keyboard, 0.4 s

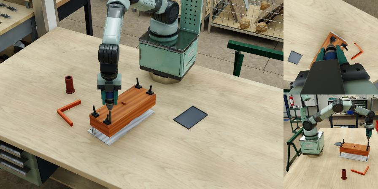R -130 999 1269, -3 100 -1, -100 -3 -3, 37. Camera 1239, 0 61 80, 100 0 0

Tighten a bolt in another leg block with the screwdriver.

> f1 x10
